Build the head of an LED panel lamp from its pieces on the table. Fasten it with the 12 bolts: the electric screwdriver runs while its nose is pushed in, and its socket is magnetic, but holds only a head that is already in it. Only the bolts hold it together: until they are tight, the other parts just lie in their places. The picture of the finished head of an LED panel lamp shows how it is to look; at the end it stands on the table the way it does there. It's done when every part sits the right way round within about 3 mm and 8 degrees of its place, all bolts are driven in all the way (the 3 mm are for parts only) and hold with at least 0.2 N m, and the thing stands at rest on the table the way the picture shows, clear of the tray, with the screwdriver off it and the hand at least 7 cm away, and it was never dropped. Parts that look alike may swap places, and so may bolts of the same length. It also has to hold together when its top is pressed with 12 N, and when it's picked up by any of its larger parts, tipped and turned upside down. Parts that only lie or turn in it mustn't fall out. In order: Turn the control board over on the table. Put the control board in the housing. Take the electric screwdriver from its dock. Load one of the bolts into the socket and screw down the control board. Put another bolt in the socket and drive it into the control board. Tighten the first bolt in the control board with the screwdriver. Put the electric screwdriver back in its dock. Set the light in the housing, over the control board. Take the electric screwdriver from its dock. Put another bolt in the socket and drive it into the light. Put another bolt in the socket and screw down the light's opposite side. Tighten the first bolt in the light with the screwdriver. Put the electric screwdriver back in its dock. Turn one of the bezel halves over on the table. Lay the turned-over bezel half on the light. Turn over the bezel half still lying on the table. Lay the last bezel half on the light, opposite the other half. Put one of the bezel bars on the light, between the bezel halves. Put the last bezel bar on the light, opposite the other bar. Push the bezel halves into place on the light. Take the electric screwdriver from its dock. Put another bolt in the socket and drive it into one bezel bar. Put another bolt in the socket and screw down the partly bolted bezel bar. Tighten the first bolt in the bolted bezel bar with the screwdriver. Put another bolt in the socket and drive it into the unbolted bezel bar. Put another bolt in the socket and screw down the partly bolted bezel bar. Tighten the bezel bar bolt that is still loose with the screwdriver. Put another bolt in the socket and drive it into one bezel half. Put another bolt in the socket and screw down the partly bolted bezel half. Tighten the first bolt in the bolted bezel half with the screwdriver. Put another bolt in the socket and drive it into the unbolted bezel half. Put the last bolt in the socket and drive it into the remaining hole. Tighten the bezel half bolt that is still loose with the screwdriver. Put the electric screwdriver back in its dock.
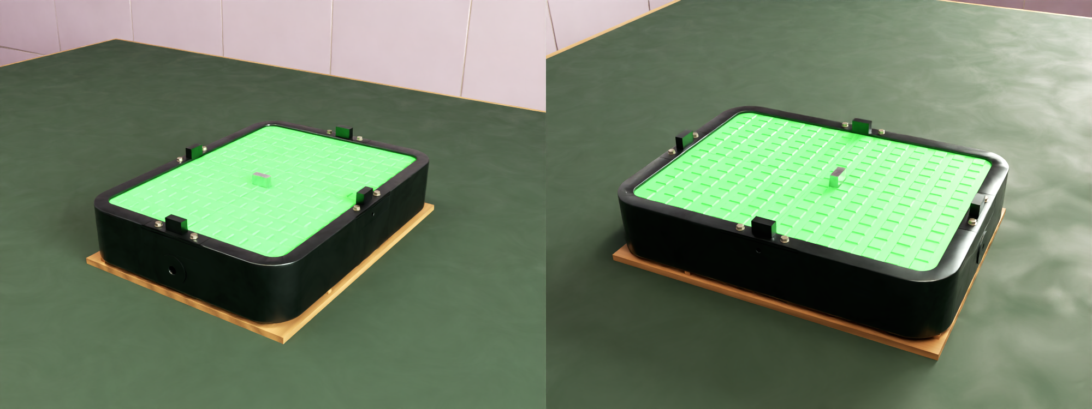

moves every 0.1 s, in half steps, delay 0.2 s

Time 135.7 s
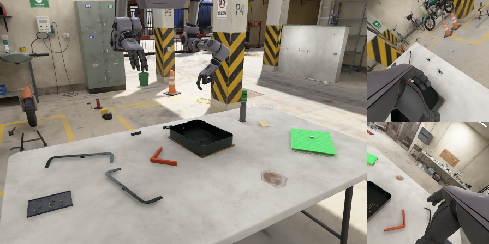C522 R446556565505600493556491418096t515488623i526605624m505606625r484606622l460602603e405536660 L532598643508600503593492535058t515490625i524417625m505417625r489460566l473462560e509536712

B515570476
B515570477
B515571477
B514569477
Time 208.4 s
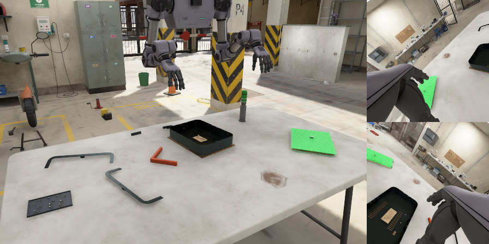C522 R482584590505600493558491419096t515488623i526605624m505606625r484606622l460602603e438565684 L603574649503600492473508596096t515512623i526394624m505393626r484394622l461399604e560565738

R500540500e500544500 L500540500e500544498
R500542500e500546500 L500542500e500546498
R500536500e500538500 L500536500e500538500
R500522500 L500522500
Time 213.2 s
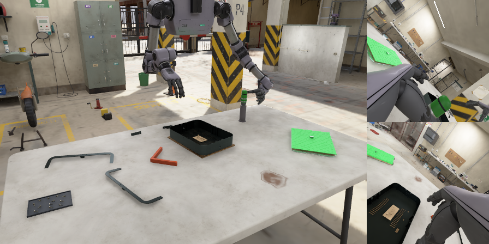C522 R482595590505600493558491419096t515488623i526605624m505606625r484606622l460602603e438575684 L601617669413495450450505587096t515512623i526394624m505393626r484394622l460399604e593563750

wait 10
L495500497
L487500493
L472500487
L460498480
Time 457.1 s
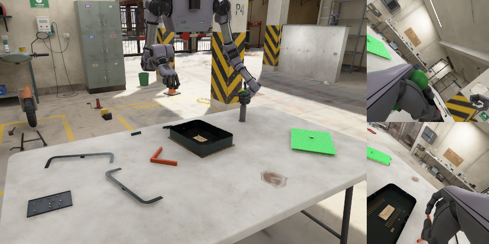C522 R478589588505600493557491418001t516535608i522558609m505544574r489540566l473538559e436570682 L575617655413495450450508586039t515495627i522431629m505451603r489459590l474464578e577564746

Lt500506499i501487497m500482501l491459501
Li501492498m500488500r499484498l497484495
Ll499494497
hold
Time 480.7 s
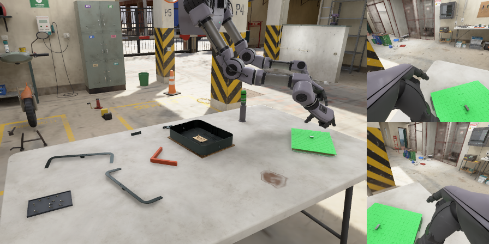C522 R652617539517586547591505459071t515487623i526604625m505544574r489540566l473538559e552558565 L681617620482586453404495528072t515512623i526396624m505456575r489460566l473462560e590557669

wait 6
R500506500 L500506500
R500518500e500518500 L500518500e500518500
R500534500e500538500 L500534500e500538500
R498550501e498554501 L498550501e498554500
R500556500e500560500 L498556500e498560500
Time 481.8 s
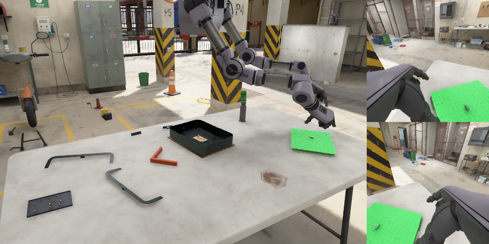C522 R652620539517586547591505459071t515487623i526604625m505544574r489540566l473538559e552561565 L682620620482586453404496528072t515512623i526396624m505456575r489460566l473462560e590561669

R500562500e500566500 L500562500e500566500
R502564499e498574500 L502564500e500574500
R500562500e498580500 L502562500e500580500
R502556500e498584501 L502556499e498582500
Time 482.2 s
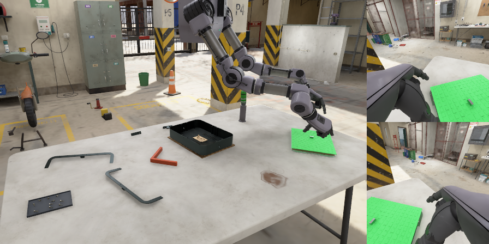C522 R652632539517586547591504459071t515487623i526604625m505544574r489540566l473538559e552571565 L681633620483586453404496528072t515512623i526396624m505456575r489460566l473462560e590571669

R502548499e496582501 L502548499e496582499
R502532499e496570499 L502532499e496570501
R502516499e496552499 L502518499e496554501
R502506499
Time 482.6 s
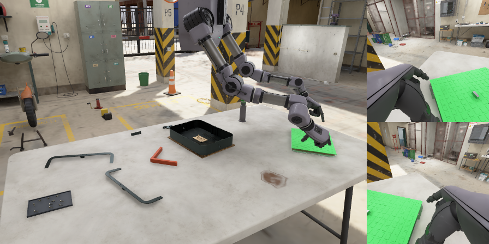C522 R652643539518586547591504458071t515487623i526604625m505544574r489540566l473538559e552581565 L681644620483586453404496527072t515512623i526396624m505456575r489460566l473462560e590581669

hold
hold
hold
hold
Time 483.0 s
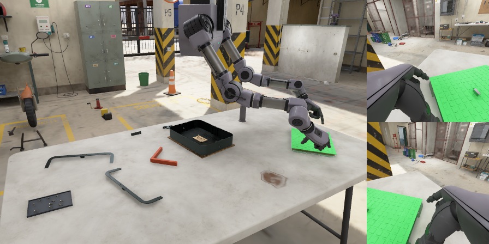C522 R652644539517586547591505459071t515487623i526604625m505544574r489540566l473538559e552585565 L681645620482586453404495528072t515512623i526396624m505456575r489460566l473462560e590584669

hold
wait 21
R500502500 L500502500
R501510502 L500510502
R502520507 L499522504
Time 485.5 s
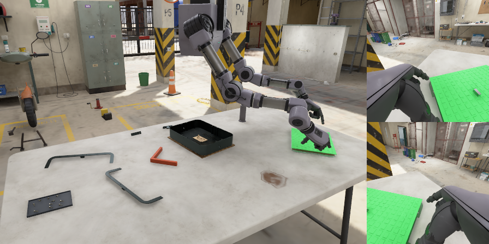C522 R652645539517586547591505459071t515487623i526604625m505544574r489540566l473538559e552585565 L681645620482586453404495528072t515512623i526396624m505456575r489460566l473462560e590584669

R503534511 L497538503500498500500
R503544513498500501500 L498546501
R503546513 L496546499500498500500
R505540512 L499538496
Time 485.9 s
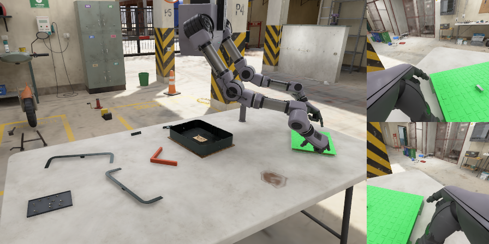C522 R652651541516587547591505459071t515487623i526604625m505544574r489540566l473538559e555583565 L681653621482586453404495527072t515512623i526396624m505456575r489460566l473462560e592583668

R505530512e518492502 L498528493e511494490
R505518512 L497516489
R503512513 L495508486
R505504514 L497502487
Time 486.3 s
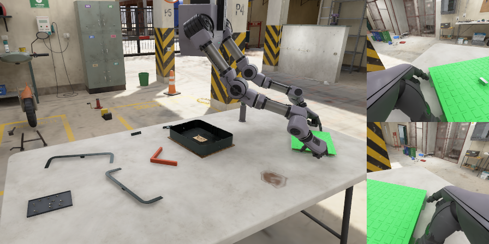C522 R654658544516587547591505459071t515487623i526604625m505544574r489540566l473538559e559581565 L680659619483586453404495527072t515512623i526396624m505456575r489460566l473462560e595581667

R505500512 L497502489i500501501
R504502509 L496502491
R501502506 L496502493i500501500
hold
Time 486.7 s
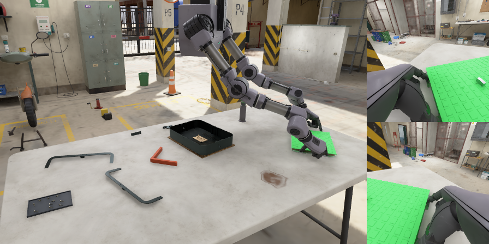C522 R654659546516587546591505459071t514487623i526604625m505544574r489540566l473538559e559581567 L680659617483586453404496526072t515513623i526395625m505456575r489460566l473462560e595581666

hold
Rt502501500i500502499 Li500502501
Li500503501
Rt503501501 Lt502499501i500502501
Ri500503499 Li500501500
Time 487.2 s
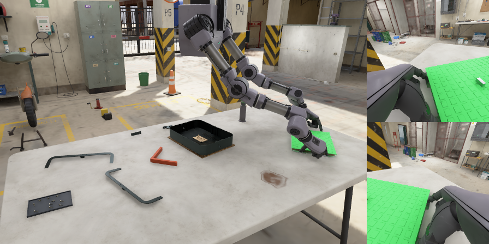C522 R654659546517587546591505459071t514487622i526604625m505544574r489540566l473538559e559581567 L680659617483587453404496526072t514513623i526395624m505456575r489460566l473462560e594581665

R500502508 L496502493i500502500
R502502511i500503499 L494502490
R503500513t504501500i500503499 L495502488i500504501
L493502486t503499501i499505502
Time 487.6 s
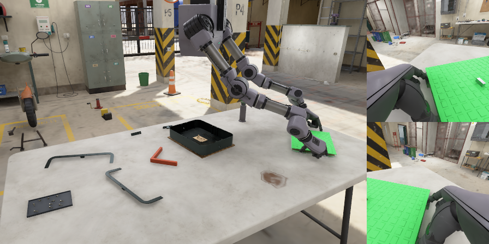C522 R654659546516587546591505459072t514488623i526605625m505544574r489540566l473538559e559581567 L680659617483587453404496526072t514513623i526395624m505456575r489460566l473462560e594581665

R503500513t505501500 Li499507502
Ri500501500 Lt504498501i499509502
R505500514t506500500 L493502486i499510503
Rt506498499i500499500 Lt505497501i499510503
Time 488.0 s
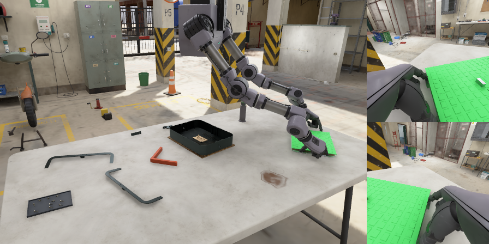C522 R654659546516587546591505459072t513488622i526606624m505544574r489540566l473538559e559581567 L680659617484587453403496526072t513513622i526396625m505456575r489460566l473462560e594581665

Rt506496499 L491502486500502502500i499511502
Li499511502
R505500514502498500500t507496499 Lt506497501
Li499513503
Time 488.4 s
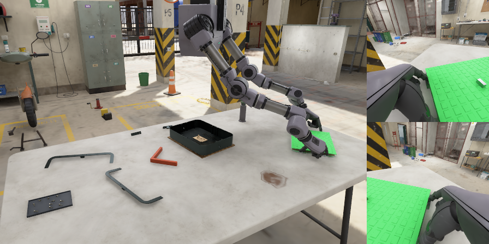C522 R654659546517587546591505458073t513487621i526606624m505544574r489540566l473538559e559581567 L680659617484587453403496525071t513513622i526398625m505456575r489460566l473462560e594581665

R505500514 Lt507496502
Rt508498499 Li499512503
L489504487i499510502
Lt507495502
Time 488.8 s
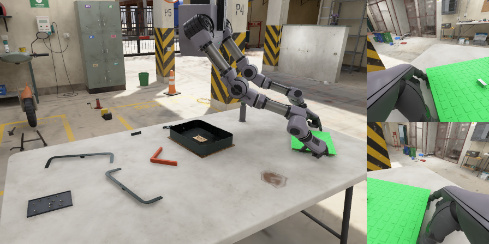C522 R655659546517587546591504459074t513485621i526605624m505544574r489540566l473538559e559581567 L681659617485587453403497525071t514514622i525400626m505456575r489460566l473462560e594581665

Rt509497500 Li499509502
R503494515i500499500e502494507 L489498487i499509502e499494494
R503482515e502482507 L489486485t507495502e499482494
R505466514t509498499i500498500e505466505 L491470486e500464492
R509452514i500497501e507450506 L496452483t507495502i499507501e502450492
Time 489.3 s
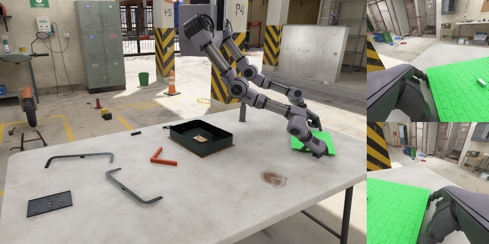C522 R654658546516587546591505459075t514484621i526604624m505544574r489540566l473538559e559580567 L680658617484587453403496526070t514513623i525400626m505456575r489460566l473462560e594580665

R509442514t509500500i500496502e507440506 L498442483e502440492
R506436516i500495502e505432505 L496434485i499506501e502430492
R504434515t508499500i499494501e507424506 L494432484t507494502i499507501e502424492
R504434515e507416506 L492434484i499508502e502416492
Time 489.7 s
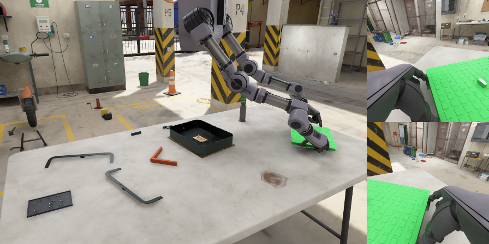C522 R655648546516587546591505459075t515483620i526602625m505544574r489540566l473538559e559570567 L680648617483587453403495526070t515513623i525401626m505456575r489460566l473462560e593570665

R502440517e509412504 L492438484e504412493
R502450519i499495502e511414505 L491446486e506414491
R500462518i499494502e511420505 L491458486t506493502i499506501e506420491
R502476519t507501501i499493502e511436505 L491474486i500505501e506436491
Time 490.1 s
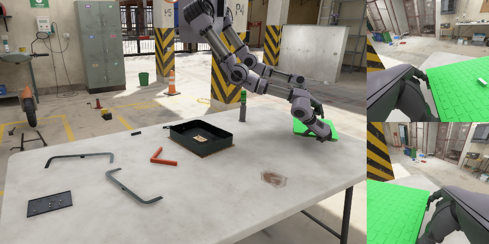C522 R655635546515587546591506459075t515482620i525600625m505544574r489540566l473538559e558561567 L680635617482587454404494526069t516514623i525402627m505456575r489460566l473462560e593561665

Ri499494501e511456505 Le506458491
Ri500495501 Lt506492503i500504501
Rt507502501i500496500
Ri500497500 Li500503501
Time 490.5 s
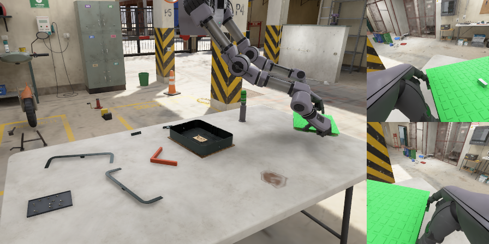C522 R654631546517587546591504459075t515481620i525598627m505544574r489540566l473538559e559553567 L679631617483587454404495526069t515513623i525402627m505456575r489460566l473462560e594553665

Li500503500
Lt506493502
Ri500494502 Li500502500
Li500500499
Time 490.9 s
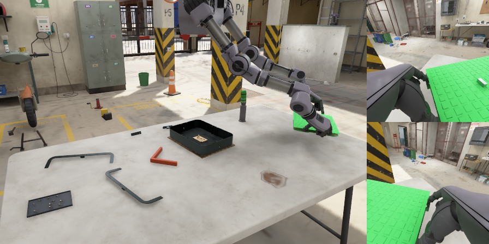C522 R654631546517587546591504459075t515482620i525600626m505544574r489540566l473538559e559553567 L679632617483587454404495526068t515512623i525402627m505456575r489460566l473462560e594553665

Ri499493502 Li500498499 B500501498
Li500496499 B500501496
Rt506501501i499494501 Li500495498 B501502494
Ri499495501 Li500495498 B501503493
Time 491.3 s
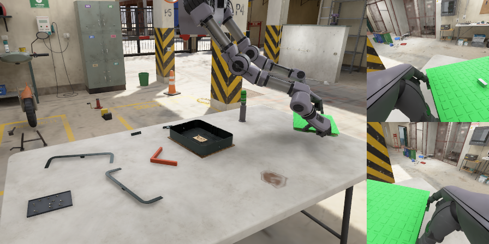C522 R654631546517587545591504458074t515482620i525599626m505544574r489540566l473538559e559553567 L679632617483587454404495526068t515512623i525402627m505456575r489460566l473462560e594553665

B501504491
Ri500495501 Li501495498 B501504489
B501505487
Ri500496501 Li501494498 B501506485
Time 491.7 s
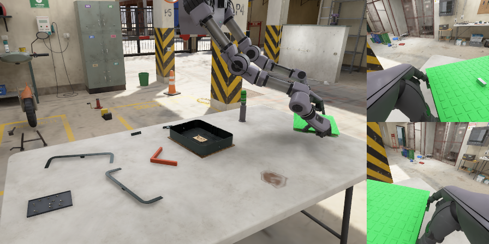C522 R653631544518587545590504456074t514483620i525599626m505544574r489540566l473538559e558553567 L680632614481587454404494529068t515511623i525399626m505456575r489460566l473462560e596553664

Lt507496501 B502506484
Li501495498 B502506483
Rt507500500 Lt507498500 B502506484
Lt507499500i500496498 B502506483
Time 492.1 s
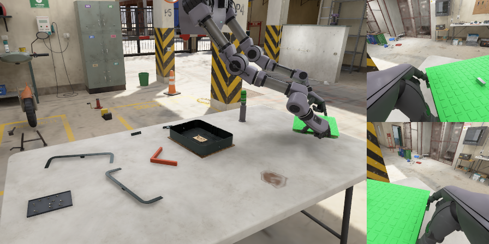C522 R650631540520587544588504452074t514483620i525601626m505544574r489540566l473538559e556553568 L679632609479587455406494533068t515509624i526395625m505456575r489460566l473462560e599553662

Lt508498500 B502507482
Lt508497501 B501507483
B501507483
L496496485t508498500 B502506484
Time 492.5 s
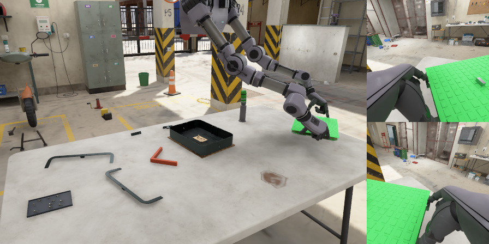C522 R646631535523587543585504448074t514483620i525601626m505544574r489540566l473538559e554553568 L679632603477587457408494538068t515509623i526396625m505456575r489460566l473462560e601553661

Rt508499500 Lt508499500 B502506484
Ri500496500 B502505486
Rt508500500 Li500495498 B501505487
Ri500496501 B501504489
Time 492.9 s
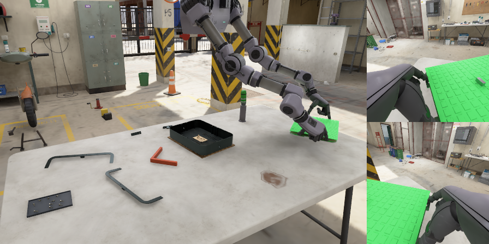C522 R643631532525587542583504444074t514483620i525601626m505544574r489540566l473538559e552553569 L679632597475587458410494542069t515510623i526396625m505456575r489460566l473462560e604553659

Ri499495501 Lt509498501i501494498 B501503490
Ri499493502 B501503493
Ri499492502 B500502495
Ri499491502 Lt509499500 B500501497
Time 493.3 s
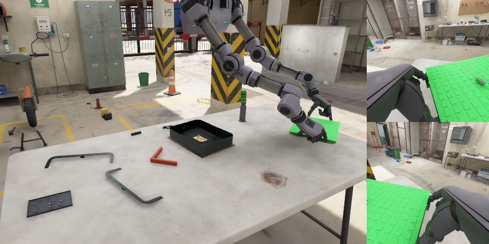C522 R640631529526587541581504441074t514484620i526601625m505544574r489540566l473538559e551553569 L679632594473587459411494545069t515510623i526395624m505456575r489460566l473462560e605553658

Ri499491502 B500501497
Ri499491502 Li500497499 B502505488
Rt509500501i499490502 B503511472
B505516457
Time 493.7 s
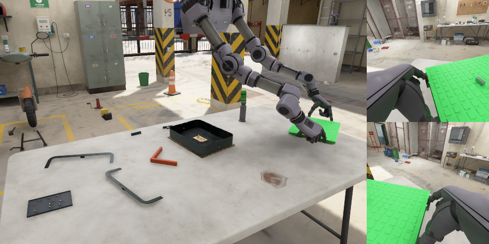C522 R639631528526587541580504440073t514484620i525600626m505544574r489540566l473538559e550553569 L678632592473587459412494547069t515509623i526394624m505456575r489460566l473462560e606553657

B505518452
Rt508500500 B505516459
Li500498499 B503509477
hold
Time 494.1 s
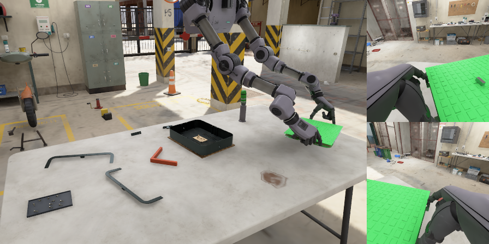C522 R629631520531587537572504431074t515483620i525599626m505544574r489540566l473538559e545553572 L675632579468587463418494557069t515509623i526394624m505456575r489460566l473462560e612553651

Lt509499500 B500500499
Rt508500501 Lt510499500
B500501497
Li500498499 B500501496
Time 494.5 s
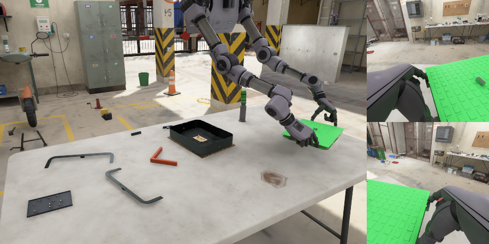C522 R626631518532587536570504429074t515483620i525599626m505544574r489540566l473538559e545553572 L675632576467587464420494559069t515510622i526395624m505456575r489460566l473462560e613553651

B500502494
Rt508501500 Li500499500 B501503494
Li500498499 B501503492
B501503492
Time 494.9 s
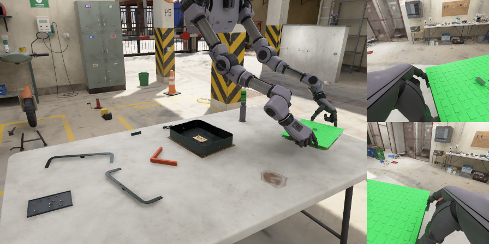C522 R625631517533588536569504428074t515482620i525599626m505544574r489540566l473538559e544553572 L674632574466587464420494560069t515510622i526395624m505456575r489460566l473462560e613553650

Li500499499 B501503491
Li500499500 B501504490
Li500501501 B501505489
Li500503501 B501505488
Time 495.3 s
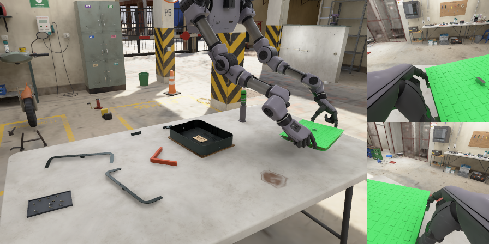C522 R623631516534587535567504426074t515483619i525599626m505544574r489540566l473538559e543553573 L673632572465587465422494562069t515510622i526396624m505456575r489460566l473462560e614553648

Li500504501 B501505487
Li499506502 B501505486
B502505486
Lt509498501 B502505486
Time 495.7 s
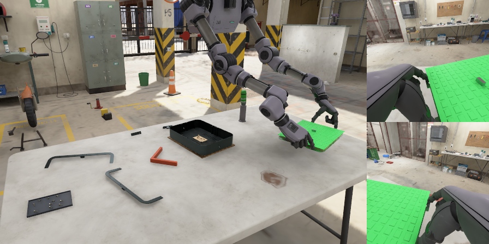C522 R620631514535587534565504424074t515483619i525599626m505544574r489540566l473538559e542553574 L672632568464587466424494565068t516511622i526398625m505456575r489460566l473462560e616553647

Li500504501 B502506485
B501506483
Lt508496501i500502500 B501506483
Li500501500 B502506483
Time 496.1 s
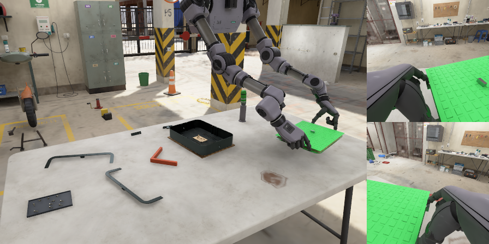C522 R615631511536587532561504421074t515482619i525598626m505544574r489540566l473538559e540553575 L670632563463587467427495568069t516513622i525401626m505456575r489460566l473462560e618553644

B502507483
Li500503501 B502507483
Lt507497501 B502507482
Li500502500 B502507482
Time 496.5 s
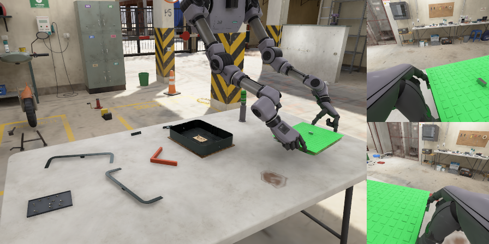C522 R610631509538587530557504418074t515482619i525598626m505544574r489540566l473538559e539553576 L668631557461587469431495572068t516512622i525401626m505456575r489460566l473462560e619553642

B502507481
Lt506496501 B502507482
Li499504501 B502507482
B502507482
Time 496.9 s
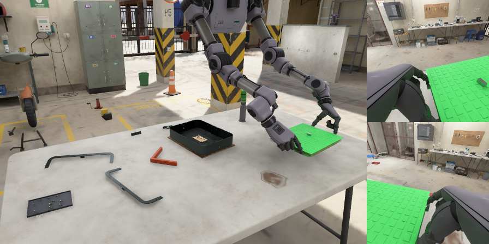C522 R605631506539587528553504415074t515482619i525598626m505544574r489540566l473538559e537553577 L665632552460587472435495576068t516512623i525401626m505456575r489460566l473462560e621553638

Li499506502 B502507482
B502507482
Li499504501 B501506482
Li500503500 B501506482
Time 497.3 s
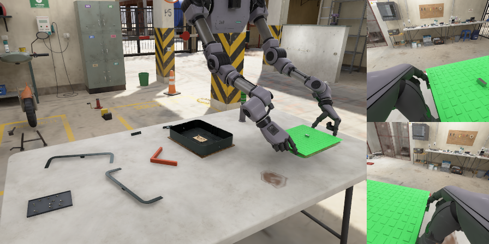C522 R599631504541587526548504412074t515482619i525598626m505544574r489540566l473538559e535553579 L662632546458587474439494579067t516511623i525401626m505456575r489460566l473462560e623553635

Li500502500 B502506483
B502507483
Li500505501 B502507484
B502506484
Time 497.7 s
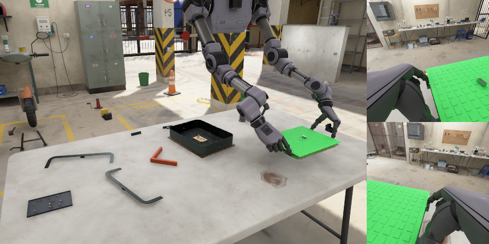C522 R594631503542587524543504410074t515482619i525598626m505544574r489540566l473538559e534553580 L658632542457587476443494582068t516511623i525401626m505456575r489460566l473462560e624553632

Lt506497501 B502505485
Li500506502 B501505485
Rt507501501 B501505486
Li500503501 B501505487
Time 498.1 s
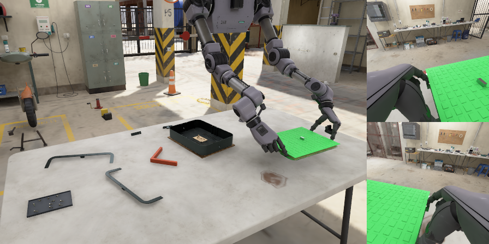C522 R589631501543587522539504408074t515482619i525598626m505544574r489540566l473538559e533553582 L655632537456587478447494584068t516512623i525402626m505456575r489460566l473462560e625553629

Li500502500 B501505487
Li500500499 B501505488
Li500499499 B502504489
Lt505495501i500497499 B501504490
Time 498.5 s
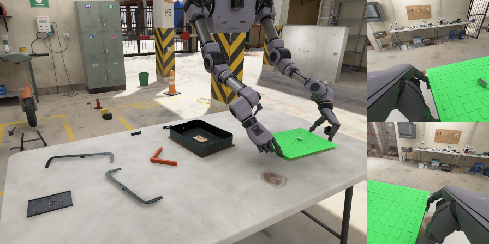C522 R584631501544587520535504407074t515482619i525598626m505544574r489540566l473538559e532553583 L652631534455587479450495586068t516513622i525403627m505456575r489460566l473462560e626553627

Li500495498 B501504491
Li501494498 B501503492
Lt506496501i501494498 B501502493
Li500494498 B500502494
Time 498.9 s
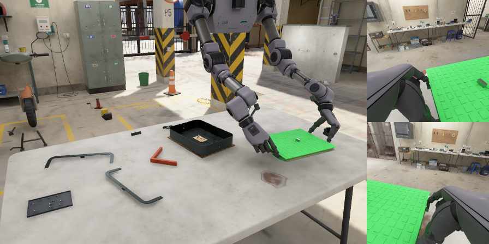C522 R581631500545587519532504406074t515482619i525598626m505544574r489540566l473538559e531553584 L650632531455587481452494588068t515511623i525401626m505456575r489460566l473462560e626553626

Li501494498 B500502495
Lt507497501 B501502496
Lt507497501i501495498 B501501497
Lt507498501
